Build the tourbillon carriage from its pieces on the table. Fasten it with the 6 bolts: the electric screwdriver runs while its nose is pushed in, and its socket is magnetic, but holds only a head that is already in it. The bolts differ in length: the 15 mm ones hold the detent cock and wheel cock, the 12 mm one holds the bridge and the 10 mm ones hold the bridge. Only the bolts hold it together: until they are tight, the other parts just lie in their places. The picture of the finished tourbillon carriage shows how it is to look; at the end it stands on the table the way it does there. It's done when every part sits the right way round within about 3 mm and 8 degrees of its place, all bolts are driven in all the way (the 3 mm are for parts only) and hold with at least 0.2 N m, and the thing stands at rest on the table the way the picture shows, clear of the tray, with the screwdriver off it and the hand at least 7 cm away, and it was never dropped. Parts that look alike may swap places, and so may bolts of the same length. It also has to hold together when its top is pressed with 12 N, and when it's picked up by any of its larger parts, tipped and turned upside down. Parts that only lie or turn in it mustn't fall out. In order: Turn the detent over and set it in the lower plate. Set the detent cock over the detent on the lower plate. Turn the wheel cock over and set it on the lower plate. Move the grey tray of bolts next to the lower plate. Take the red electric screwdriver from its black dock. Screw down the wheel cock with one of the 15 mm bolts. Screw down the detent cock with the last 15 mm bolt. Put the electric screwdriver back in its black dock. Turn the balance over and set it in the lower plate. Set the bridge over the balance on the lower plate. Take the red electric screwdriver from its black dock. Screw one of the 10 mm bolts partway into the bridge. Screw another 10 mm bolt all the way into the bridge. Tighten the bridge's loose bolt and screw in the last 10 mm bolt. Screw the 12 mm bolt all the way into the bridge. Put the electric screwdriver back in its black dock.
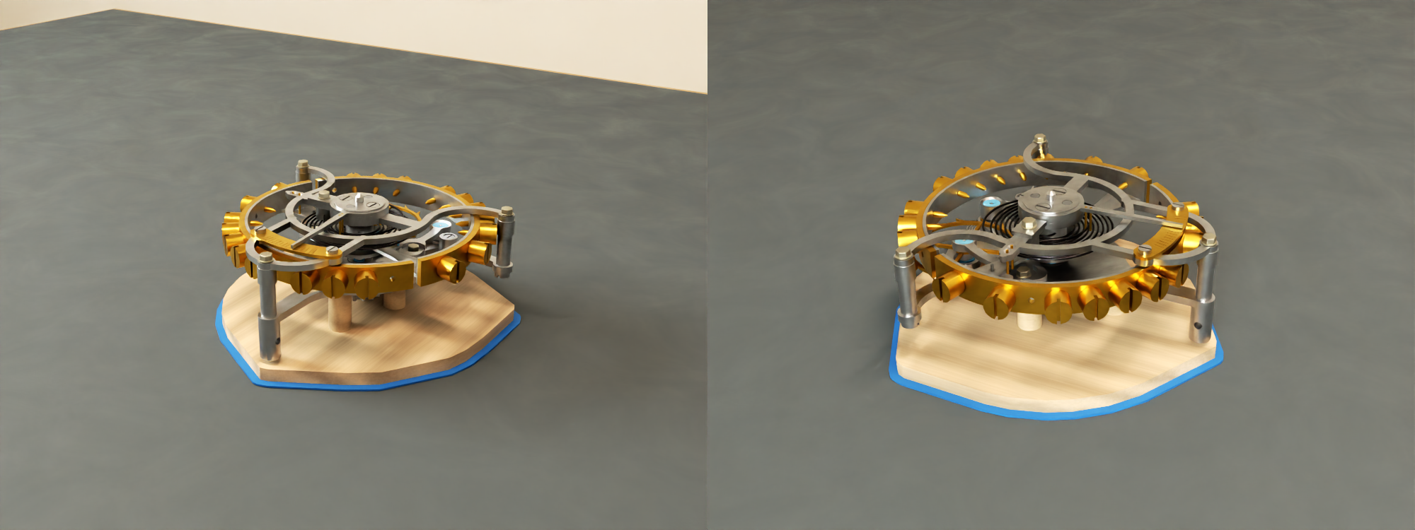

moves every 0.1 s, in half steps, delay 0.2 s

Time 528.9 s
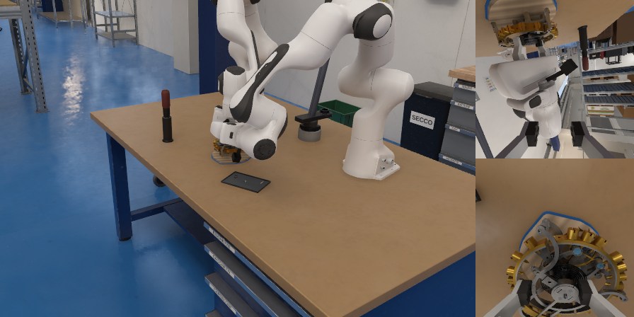C524 R498664658497600500427498568053e499529737 L500632621468509594406481470038e588533591

R500504498
hold
R500504500
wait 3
Re468508504
hold
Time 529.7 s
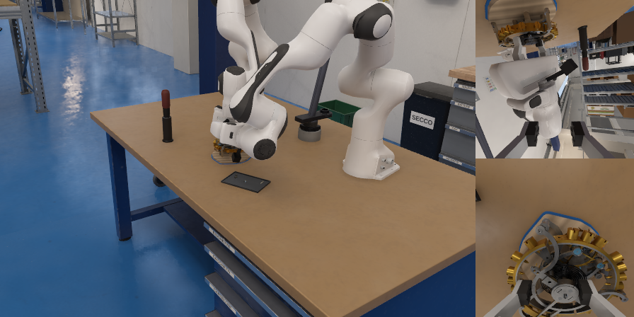C524 R498664658497600500427498568053e499529737 L500632622468509594406481470038e588533591

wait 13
R502502502
hold
R500502502
R500502500
hold
R500502498
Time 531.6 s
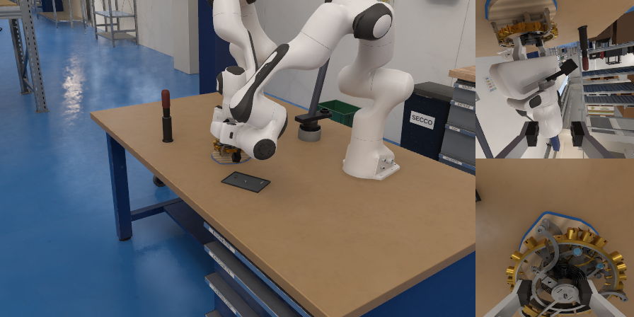C524 R498664658497600500427498568053e495530738 L500632622468509594406481470038e588533591

hold
hold
R502502498
R502502500
hold
hold
hold
hold
hold
R500504500
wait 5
Re476508503
hold
hold
hold
